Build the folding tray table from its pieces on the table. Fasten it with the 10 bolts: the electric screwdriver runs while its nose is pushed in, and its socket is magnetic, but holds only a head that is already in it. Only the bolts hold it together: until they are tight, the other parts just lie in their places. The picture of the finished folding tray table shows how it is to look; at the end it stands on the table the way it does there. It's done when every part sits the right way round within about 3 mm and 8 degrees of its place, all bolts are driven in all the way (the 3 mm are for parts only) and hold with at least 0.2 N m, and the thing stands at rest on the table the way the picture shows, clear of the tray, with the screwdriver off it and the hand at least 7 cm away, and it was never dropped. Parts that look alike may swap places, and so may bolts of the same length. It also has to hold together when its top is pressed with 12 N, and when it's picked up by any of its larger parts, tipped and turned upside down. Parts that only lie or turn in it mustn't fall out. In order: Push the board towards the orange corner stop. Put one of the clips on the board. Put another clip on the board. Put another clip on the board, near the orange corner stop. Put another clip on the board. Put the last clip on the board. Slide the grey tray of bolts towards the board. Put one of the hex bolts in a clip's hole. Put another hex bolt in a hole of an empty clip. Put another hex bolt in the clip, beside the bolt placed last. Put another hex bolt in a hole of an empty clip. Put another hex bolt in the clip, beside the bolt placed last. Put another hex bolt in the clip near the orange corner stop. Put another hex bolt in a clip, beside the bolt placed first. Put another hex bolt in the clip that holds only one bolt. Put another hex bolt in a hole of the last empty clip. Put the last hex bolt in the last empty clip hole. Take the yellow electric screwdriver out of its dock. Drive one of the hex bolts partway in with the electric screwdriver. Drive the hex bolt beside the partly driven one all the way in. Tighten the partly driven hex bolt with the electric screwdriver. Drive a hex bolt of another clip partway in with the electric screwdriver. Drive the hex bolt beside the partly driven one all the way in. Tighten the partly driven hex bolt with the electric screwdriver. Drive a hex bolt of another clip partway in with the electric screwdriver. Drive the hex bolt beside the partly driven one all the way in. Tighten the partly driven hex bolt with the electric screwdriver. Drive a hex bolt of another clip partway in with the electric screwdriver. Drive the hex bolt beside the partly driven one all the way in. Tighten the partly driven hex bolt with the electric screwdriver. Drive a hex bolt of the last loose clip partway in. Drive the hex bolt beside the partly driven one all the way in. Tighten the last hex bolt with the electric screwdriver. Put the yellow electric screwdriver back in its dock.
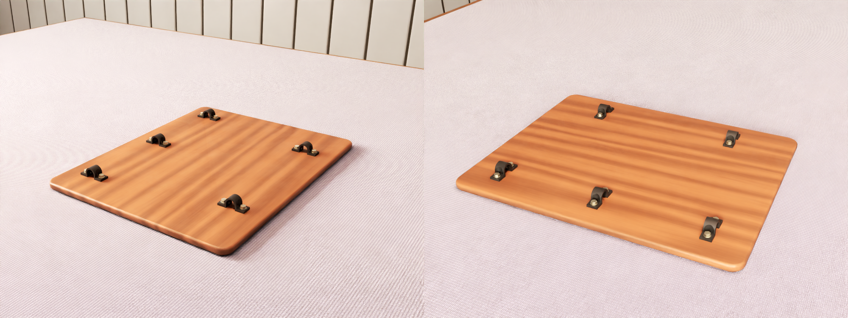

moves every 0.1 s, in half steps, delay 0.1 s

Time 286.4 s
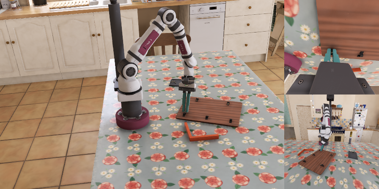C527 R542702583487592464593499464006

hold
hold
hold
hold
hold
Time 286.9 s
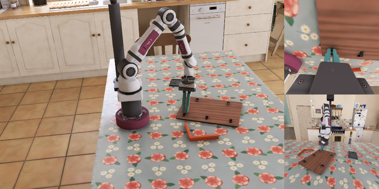C527 R542702583487592464593499464006

hold
hold
hold
hold
R502502498
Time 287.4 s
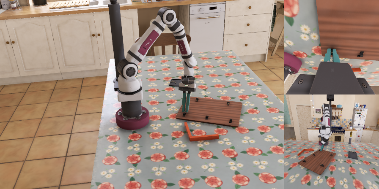C527 R542702583487592464593499464006

R502502500
hold
hold
R498500500
hold
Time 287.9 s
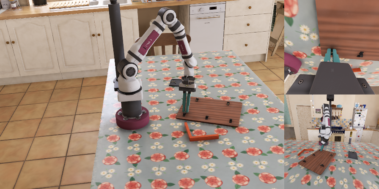C527 R542702583487593464593499464006

R498500498
R500500498500500502500
R502502498
hold
R502502500
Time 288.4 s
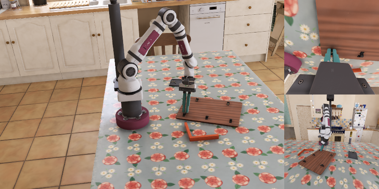C527 R542703583486593465593500463006

R502500502
R500500502
hold
R500502500
hold
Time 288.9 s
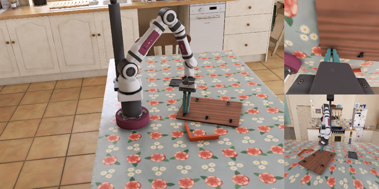C527 R542703583486593465593500464006

hold
hold
hold
hold
hold
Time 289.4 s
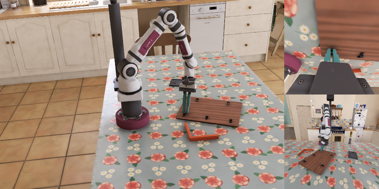C527 R542703583486593465593500464006

hold
hold
hold
hold
hold
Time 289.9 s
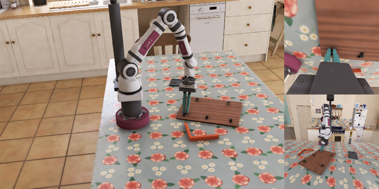C527 R542703583486593465593500464006

R498502500
hold
hold
hold
R500502500
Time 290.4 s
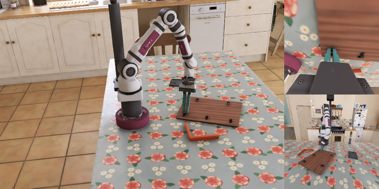C527 R542703583486593465593500464006

hold
hold
hold
hold
hold
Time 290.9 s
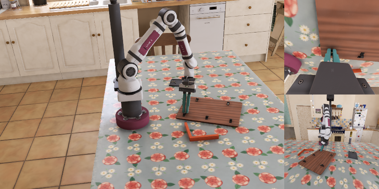C527 R542703583486592464593500464006

hold
hold
hold
hold
hold
hold
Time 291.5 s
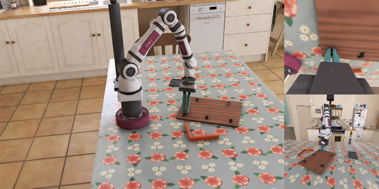C527 R542703583486592464593500464006

hold
hold
hold
hold
R500500500
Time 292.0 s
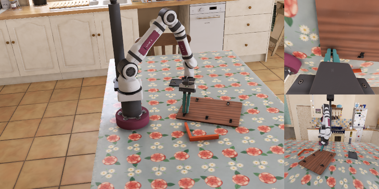C527 R542703583486592464593500464006

hold
R500498500500500500514
R500498500500500500505
hold
hold
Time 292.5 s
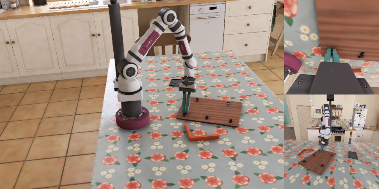C527 R542703583486593465593500464014

hold
R500502500
hold
hold
hold
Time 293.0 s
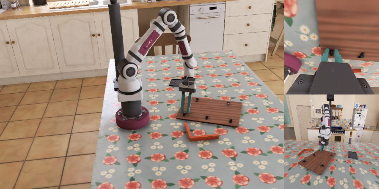C527 R542703583486593465593500464012

hold
R500498500
R500496500
R500492500
R500486500
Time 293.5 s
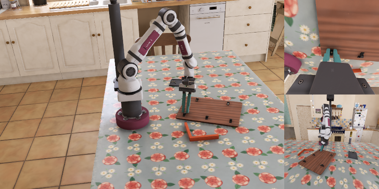C527 R542703583486593465593500464011

R500482500
R500484500
R498486500
hold
R500496500
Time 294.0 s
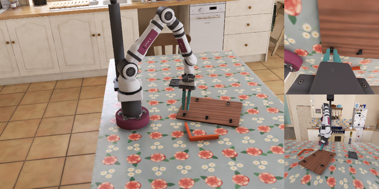C527 R542699583486593465593500464011

hold
hold
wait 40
R502498502500504500500
R505496505500508498500
R511492514502520498500
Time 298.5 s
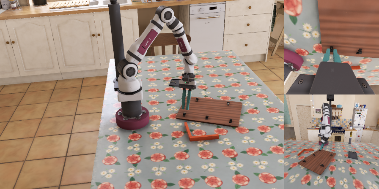C527 R542698584486593465592499461011

R519490525504536497500
R525490534505554495500
R532492545507570494500
R534492554509578492500
R532490559508582490500
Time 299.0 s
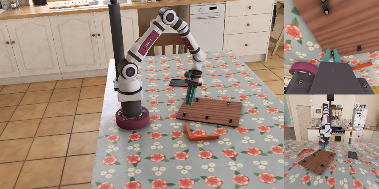C527 R548696592476594477567499426011

R529492563506582491500
R528494566504582491500
R526496568504580489500
R524496569502580489500
R522498569500580490500
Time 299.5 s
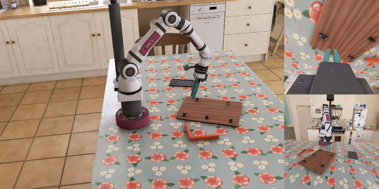C527 R555694609476597499499499400011

R520502569500578490500
R516504568500574490500
R511504565498570492500
R507504564496566493500
R507504562496564493500
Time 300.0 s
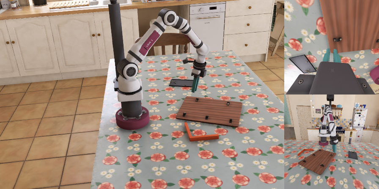C527 R560694628488599510433499426011

R502502561497560495500
R500502559495558495500
R497502558495556495500
R497504556495556497500
R495504556495556497500
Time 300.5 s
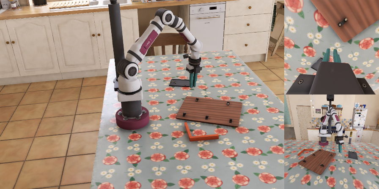C527 R560695643497600509405500470011

R492504561496554499500
R490504563496556499500
R490506563494558499500
R490508563494558499500
R490508561494558501500
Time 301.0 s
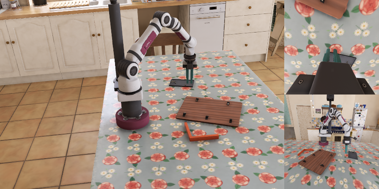C527 R557696660500600504402500521011

R488512553496552501500
R488518543498544500500
R490522531498530500500
R493522516500514500500
R495520507502504500500
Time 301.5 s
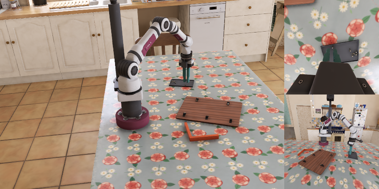C527 R554701669500600500415500552011

R498516502
R502508500500500500500
R502502500
hold
hold
R500500500
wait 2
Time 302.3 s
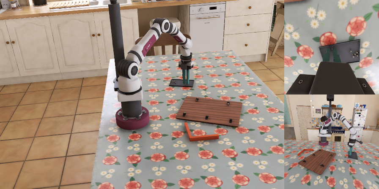C527 R554703670500600501415500553011

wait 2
R498502500
R496504501
R498506500
R500508502
R500510502
R498510500
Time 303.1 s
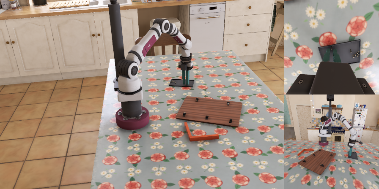C527 R554705670500600501415500553011

R500510500
R500508500
R500500500500500500489
hold
hold
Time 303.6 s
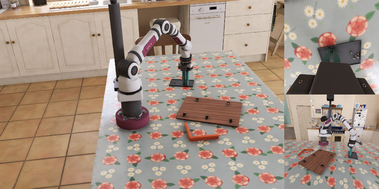C527 R554706670500600500415500553006

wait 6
R500498500
R500494502500498500500
R500490502500492500500
R500488500500482500500
R500490500500466500500
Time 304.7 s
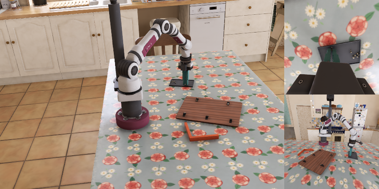C527 R554705670500600501414500551006

R500494502500450500500
R501496504500436500500
R501498504500428500500
R501500504500424500500
R500500502500422500500
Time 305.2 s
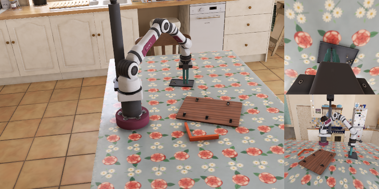C527 R554703671500600500400500499006

R500498502500422500500
R501498504500422500500
R501500504500426500500
R498504502500432500500
R500506502500444500500
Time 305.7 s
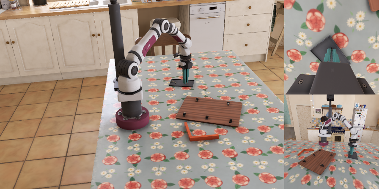C527 R554703672501600501420501440006

R500508502498458500500
R500508500500476500500
R498508500500490500500
R500506500
R502506500500498500500
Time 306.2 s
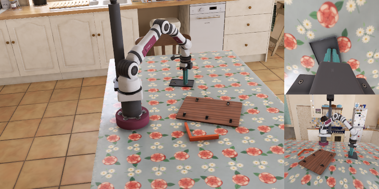C527 R554705672501600500444500417006

hold
hold
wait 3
R500500500500500500515
R500500500500500500505
hold
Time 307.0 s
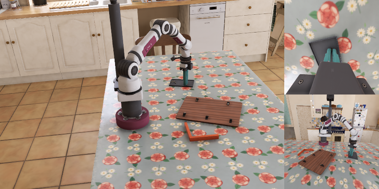C527 R554706672501600500444501417006

hold
hold
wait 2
R500498500
R500494500
R500490502
